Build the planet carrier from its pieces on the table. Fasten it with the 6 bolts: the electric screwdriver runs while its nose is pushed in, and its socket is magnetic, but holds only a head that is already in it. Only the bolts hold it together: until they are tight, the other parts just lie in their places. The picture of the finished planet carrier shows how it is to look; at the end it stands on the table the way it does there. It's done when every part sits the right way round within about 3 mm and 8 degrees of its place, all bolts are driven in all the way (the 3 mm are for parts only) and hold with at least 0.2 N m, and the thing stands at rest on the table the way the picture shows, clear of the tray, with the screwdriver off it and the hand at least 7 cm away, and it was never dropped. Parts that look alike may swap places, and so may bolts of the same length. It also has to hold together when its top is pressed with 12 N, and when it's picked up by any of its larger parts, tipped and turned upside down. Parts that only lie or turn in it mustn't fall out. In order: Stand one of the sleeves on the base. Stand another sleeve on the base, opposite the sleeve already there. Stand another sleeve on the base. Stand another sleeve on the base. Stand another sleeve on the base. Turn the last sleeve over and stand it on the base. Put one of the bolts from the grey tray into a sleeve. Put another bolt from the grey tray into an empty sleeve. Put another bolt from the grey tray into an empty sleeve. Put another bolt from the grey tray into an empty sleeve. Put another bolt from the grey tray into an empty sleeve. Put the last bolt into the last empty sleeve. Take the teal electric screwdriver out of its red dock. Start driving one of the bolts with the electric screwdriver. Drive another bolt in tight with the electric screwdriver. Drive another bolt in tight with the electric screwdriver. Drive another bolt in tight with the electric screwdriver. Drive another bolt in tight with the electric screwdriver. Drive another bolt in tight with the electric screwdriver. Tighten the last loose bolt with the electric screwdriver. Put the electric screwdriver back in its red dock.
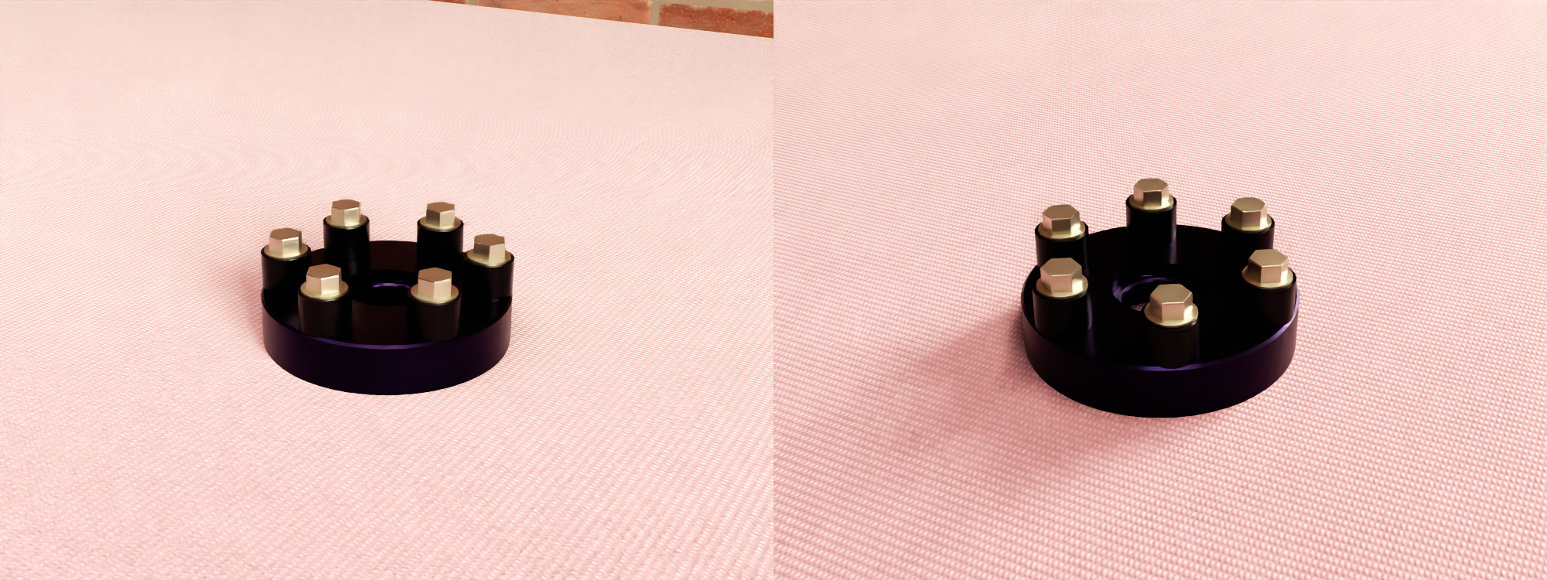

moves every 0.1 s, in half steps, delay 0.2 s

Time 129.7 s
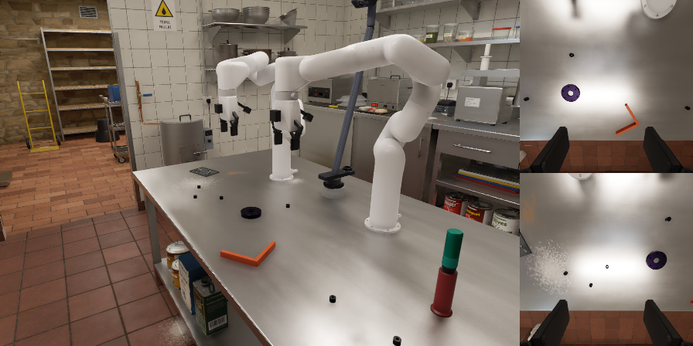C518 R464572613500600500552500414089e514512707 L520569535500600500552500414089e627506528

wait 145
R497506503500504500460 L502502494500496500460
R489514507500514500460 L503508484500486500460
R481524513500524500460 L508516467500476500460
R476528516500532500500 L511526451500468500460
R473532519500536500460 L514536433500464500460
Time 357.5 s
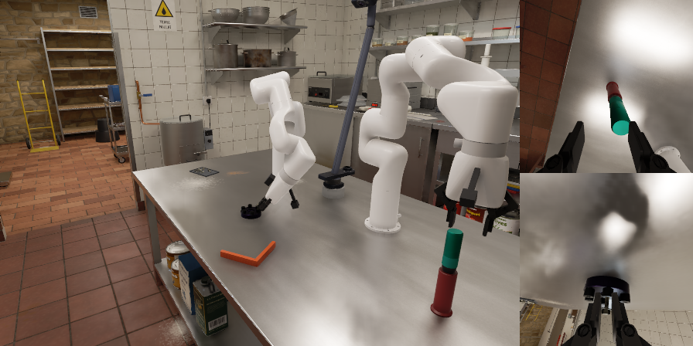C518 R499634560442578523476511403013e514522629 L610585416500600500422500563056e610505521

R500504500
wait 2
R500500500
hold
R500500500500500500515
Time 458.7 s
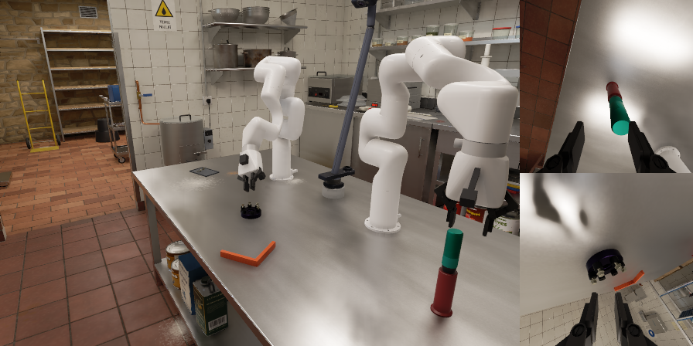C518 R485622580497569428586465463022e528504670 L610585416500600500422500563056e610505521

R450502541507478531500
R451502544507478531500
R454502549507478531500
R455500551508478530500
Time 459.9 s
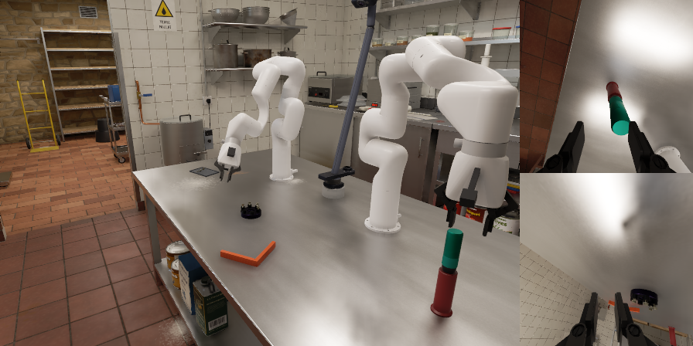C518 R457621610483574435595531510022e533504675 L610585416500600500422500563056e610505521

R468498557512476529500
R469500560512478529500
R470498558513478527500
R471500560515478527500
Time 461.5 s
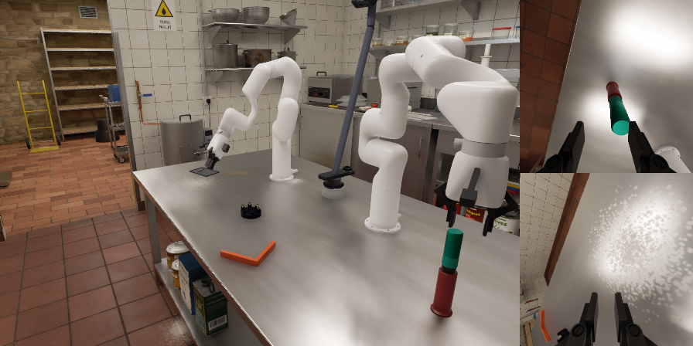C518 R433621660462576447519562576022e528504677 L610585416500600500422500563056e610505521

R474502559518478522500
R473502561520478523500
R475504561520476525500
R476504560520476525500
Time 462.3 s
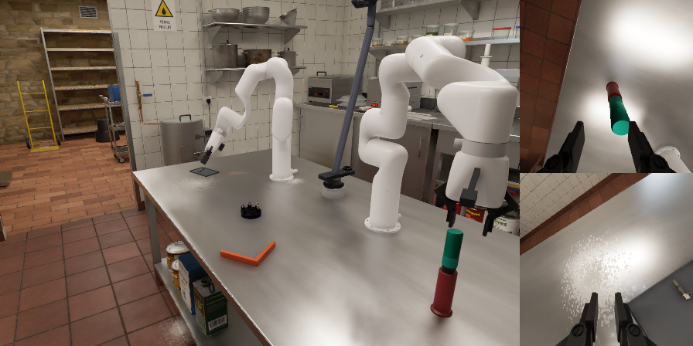C518 R422623684453575453472538588022e516504680 L610585416500600500422500563056e610505521

R476514558522476523500
R476520558523478522500
R476526551521480519500
R481536542518484516500
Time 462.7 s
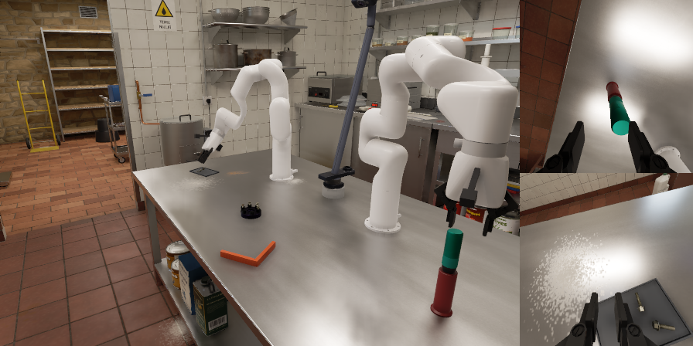C518 R416625698448574457450515585022e505507683 L610585416500600500422500563056e609505521

R487538529511488512500
R493534515
R498522508501500502500
R498510499
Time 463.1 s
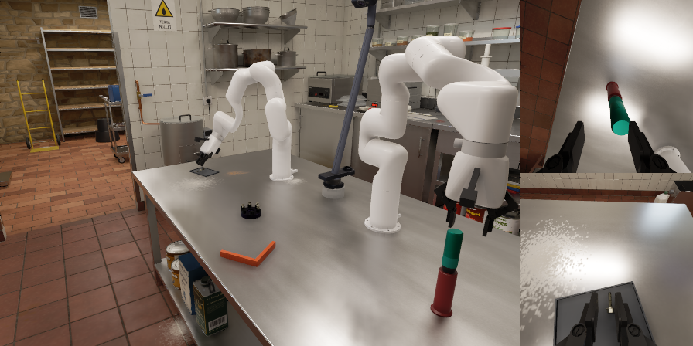C518 R412632706446573458440501580022e497510685 L610585416500600500422500563056e609505521

R500504500
R501500498
hold
hold
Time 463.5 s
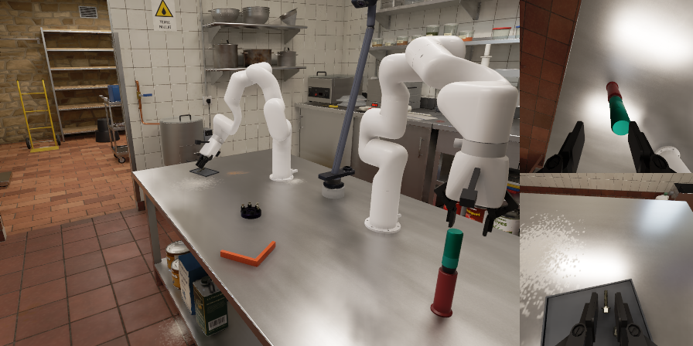C518 R412635707445573459440500580022e494511686 L610585416500600500422500563056e609505521

hold
R500500500
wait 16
R500504500
R499510498
R499514498
R498514499
R500512500
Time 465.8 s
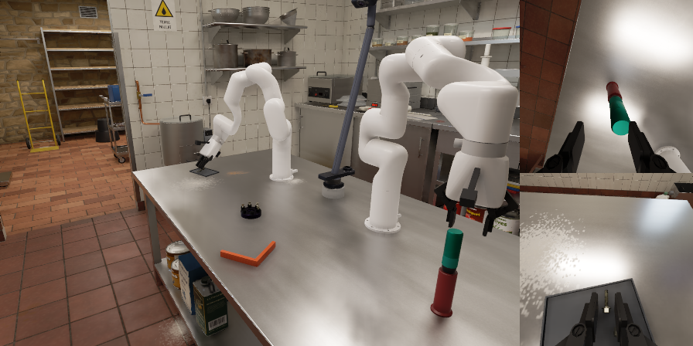C518 R412636706445573459440500580022e493512686 L610585416500600500422500563056e610505521

R501512498
R500508500
hold
R500502500
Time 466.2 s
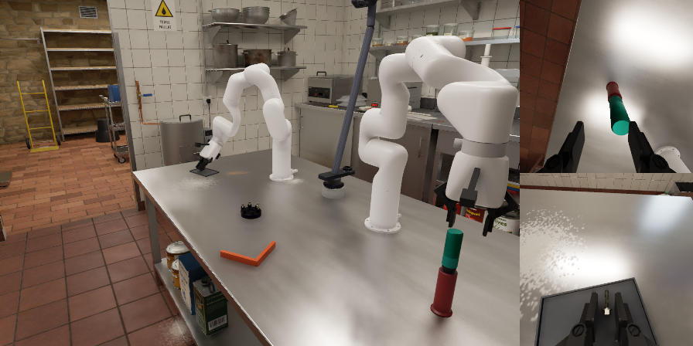C518 R412638706445573459440500580022e491513686 L610585416500600500422500563056e610505521

R500502500500500500478
hold
hold
hold
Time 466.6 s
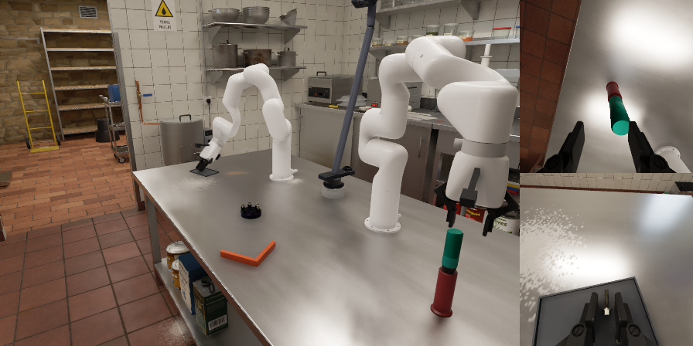C518 R412639706445573459440500580022e490513687 L610585416500600500422500563056e610505521

hold
hold
hold
hold
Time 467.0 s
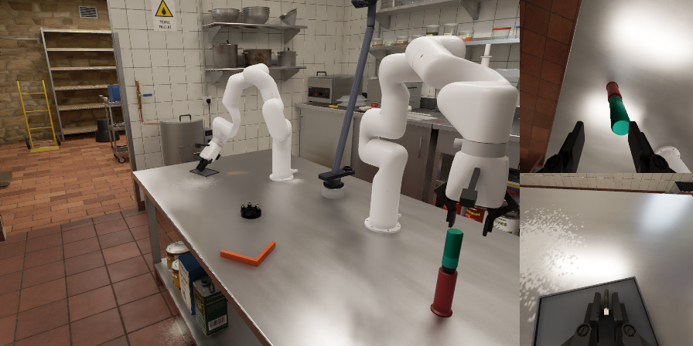C518 R412639706445573459440500580014e490513687 L610585416500600500422500563056e610505521

hold
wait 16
R500490500
R501476498
R505456491
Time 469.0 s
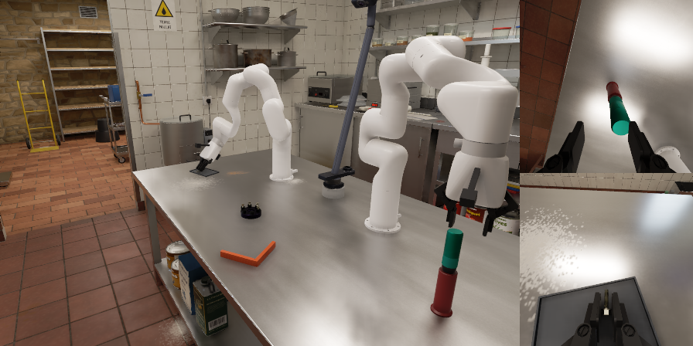C518 R412639706445573459440500580013e491513686 L610585416500600500422500563056e610505521

R508440480501498498500
R518434460506496495500
R532440436509492490500
R543454413511488485500
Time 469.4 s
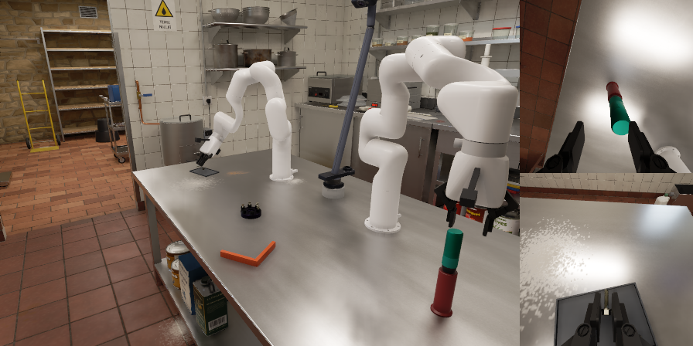C518 R413629704445573459440500580013e498509684 L611585416500600500422500563056e610505521

R547466406514486481500
R549478402517482480500
R548484396519478479500
R548492397520478477500e556500475
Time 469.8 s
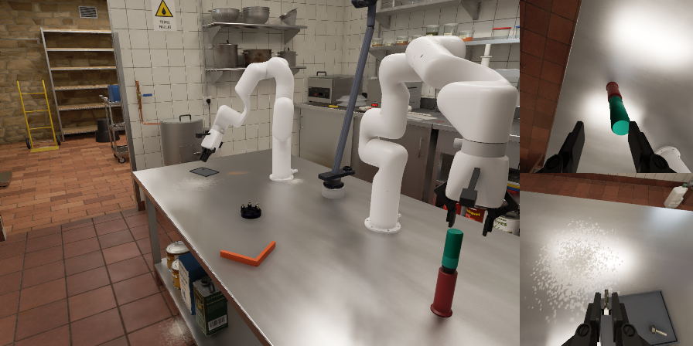C518 R422620686457582462433500575013e518504679 L610585416500600500422500563056e610505521

R551496392520476477500
R552498397519476479500
R552498399517476478500
R551500401519476479500
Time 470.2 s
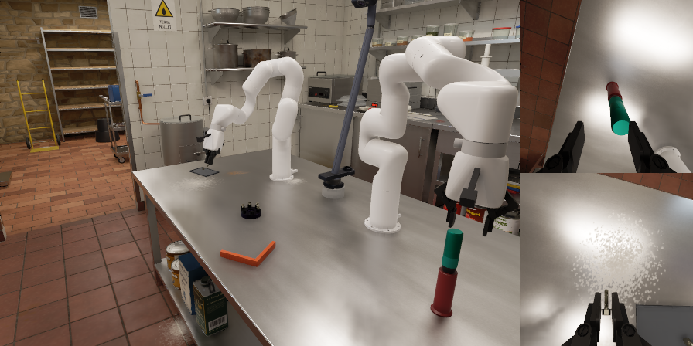C518 R433618665476592469422501563013e531504675 L610585416500600500422500563056e610505521

R552500399520474481500
R549500402520476483500
R549500402520476483500
R549500400521474485500
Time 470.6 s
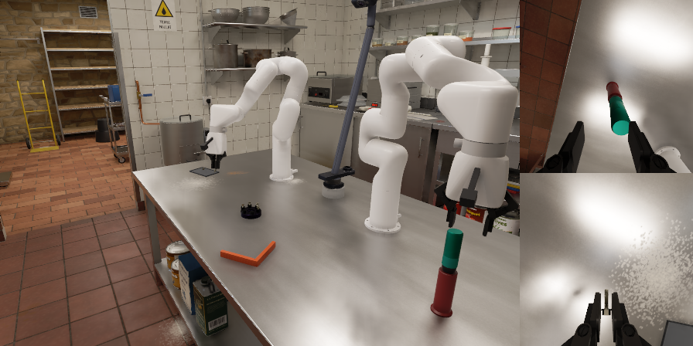C518 R444618644493598481413504549013e536505672 L610585416500600500422500563056e610505521

R549500400524474489500
R549502400526474491500
R550500398525474493500
R551500401526476495500
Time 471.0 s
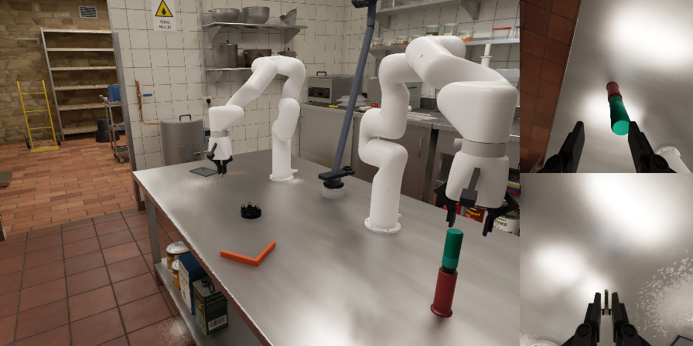C518 R454619624504600497406505534013e533505670 L610585416500600500422500563056e610505521

R548500404526476497500
R547500401528476498500
R543498400527478500500
R545498399529478500500e380540447
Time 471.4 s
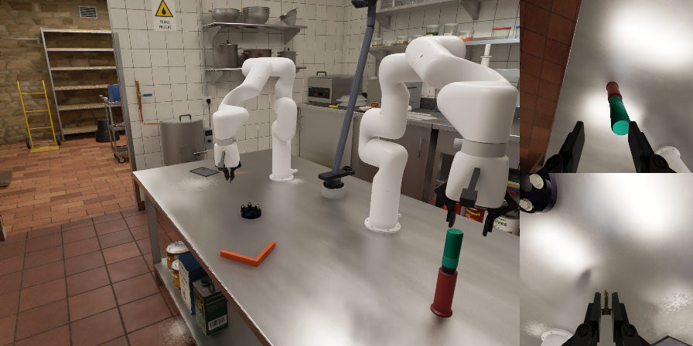C518 R465619603506598517401503517013e520505666 L610585416500600500422500563056e610505521

R547500401529478500500
R549504400531478501500
R549506402530478503500
R549510402530480503500
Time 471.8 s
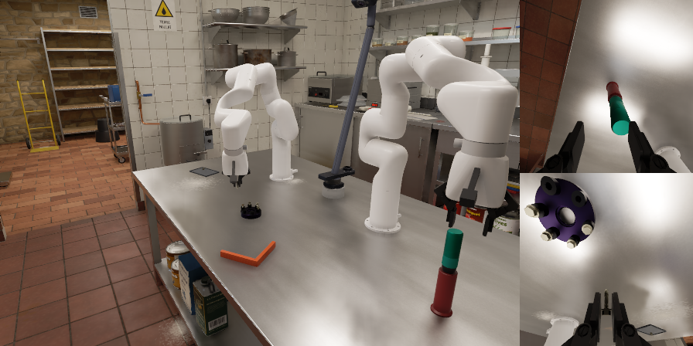C518 R474618582501593537400501501013e497512655 L610585416500600500422500563056e610505521

R546512403526484504500
R541518414522486503500
R538524424516488501500
R527532445510492501500
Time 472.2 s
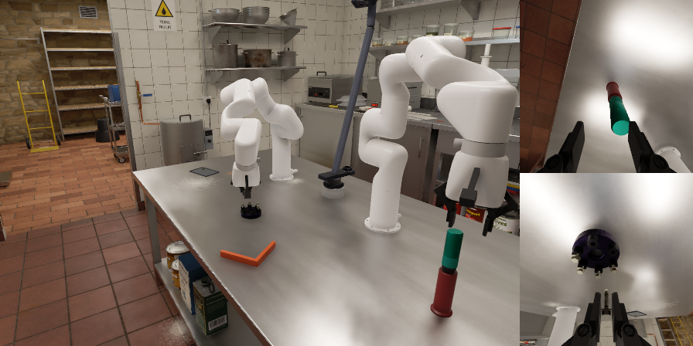C518 R485621560493583556401500488013e492535625 L610585416500600500422500563056e610505521

R516538467506496500500
R505536483
R500530492
R499518498
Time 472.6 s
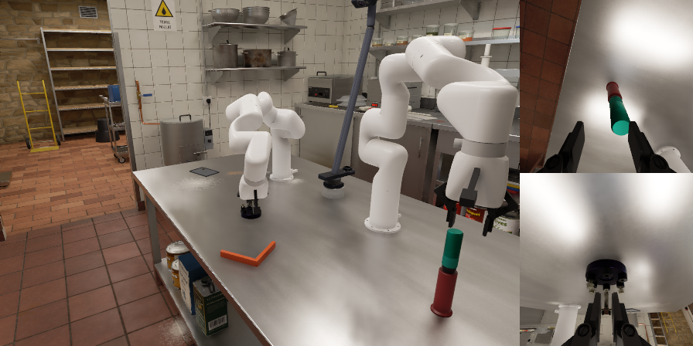C518 R489628552491579560401501484013e497548614 L610585416500600500422500563056e610505521

R500508500
hold
hold
hold
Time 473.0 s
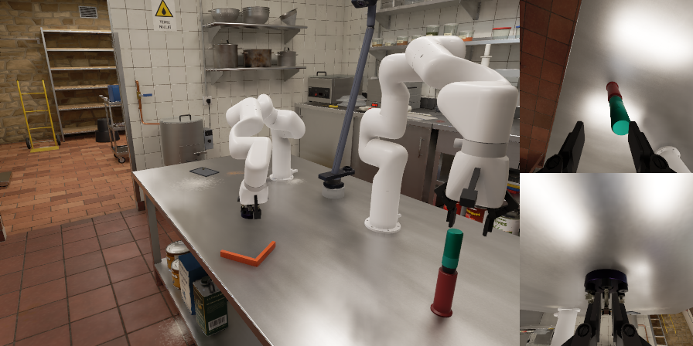C518 R489630551491580560401500484013e497549614 L610585416500600500422500563056e610505521

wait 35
R500502500
R499504502
R499506502
R499506502
R500504500
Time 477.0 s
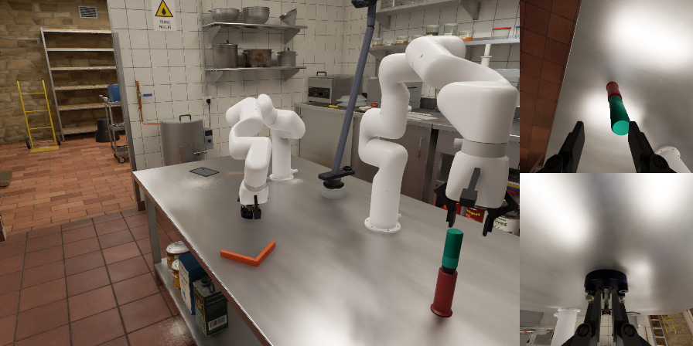C518 R489631552491580560401501484013e496549614 L610585416500600500422500563056e610505521

R501504502
hold
R500500500
hold
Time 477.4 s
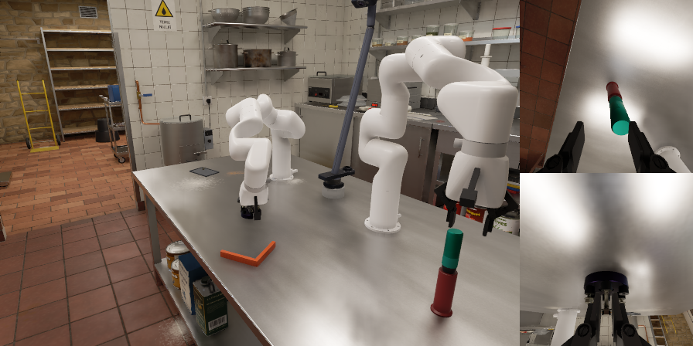C518 R489632552491580560401501484013e496549614 L610585416500600500422500563056e610505521

hold
Re511494497
hold
hold
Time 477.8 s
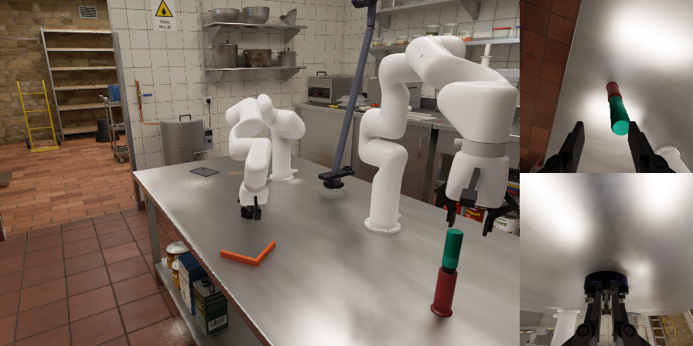C518 R489632552491580560401501484013e496549614 L610585416500600500422500563056e610505521

hold
R500502500
R500506500
R500508500
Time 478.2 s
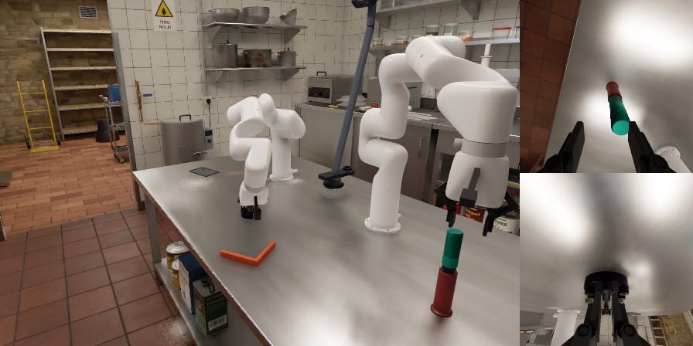C518 R489632552491580560401501484013e498548614 L610585416500600500422500563056e610505521

R500508500
R501506498
R501504498
R501504498
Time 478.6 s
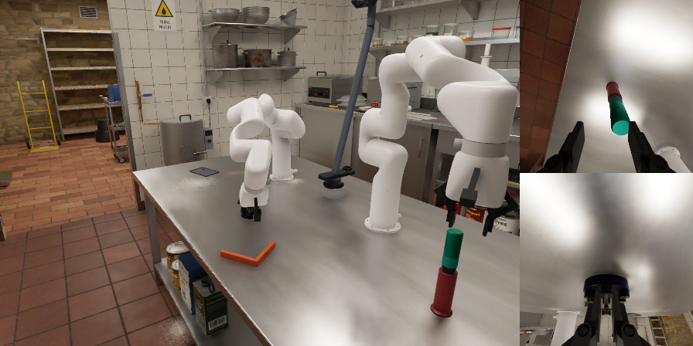C518 R489633552491580560401501484013e498549613 L610585416500600500422500563056e610505521

R501504498
R502506501
R502508501
R500508500
